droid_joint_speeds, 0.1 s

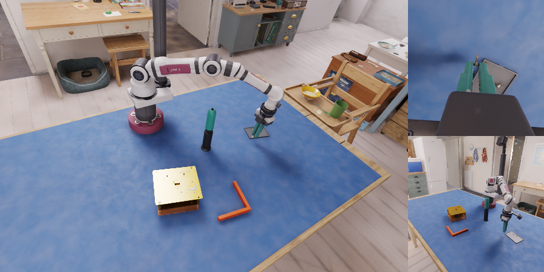R joints -50 69 43 -23 87 108, 343 417 53, -8 -4 -100, -99 -10 9, 8. Camera 864 -286 812, -57 43 -70, 51 85 11

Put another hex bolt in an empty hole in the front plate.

[0.52, -0.04, -0.03, 0.07, 0.56, -0.75, 1.00]
